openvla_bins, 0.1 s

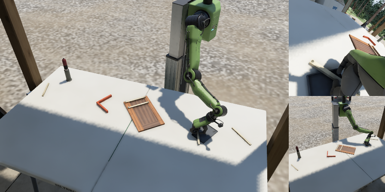R 339 242 1540, 1 76 65, -100 -4 6, 7, tips 17 31 106, 18 63 108, 6 43 74, -10 40 66. Base. Camera 1197, -1 -76 -65

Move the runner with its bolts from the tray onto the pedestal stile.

128 129 128 128 128 128 18 128 128 128 128 128 128 128 128 128 128 128 128 128 128 128
